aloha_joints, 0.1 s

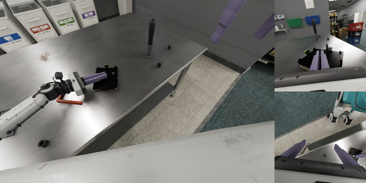R joints -12 131 32 100 -48 96 -151, 377 -339 334, 0 0 -100, 0 100 0, 128. L joints 36 47 -55 82 -34 35 -96, 569 108 51, 44 -88 -18, -90 -44 0, 7. Torso joints 283. Camera 140 -12 480, 55 -9 -83, -17 -99 0
[0.632, 0.819, -0.958, 1.439, -0.585, 0.612, -1.684, 0.05, -0.210, 2.281, 0.561, 1.752, -0.835, 1.674, -2.637, 1.00, 0.283]

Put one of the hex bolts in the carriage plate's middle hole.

[0.635, 0.813, -0.960, 1.424, -0.587, 0.618, -1.685, 0.00, -0.212, 2.282, 0.562, 1.751, -0.835, 1.674, -2.637, 1.00, 0.283]
